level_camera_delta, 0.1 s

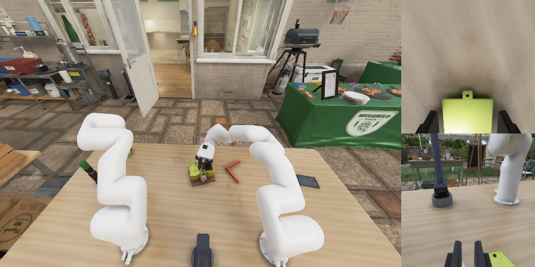R 7 689 484, -31 20 -93, -95 0 32, 14. L -581 787 688, 0 100 -1, 49 1 87, 66. Camera 816, 0 66 75, 100 0 0

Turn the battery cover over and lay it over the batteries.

R500500500 L500500500500500500476
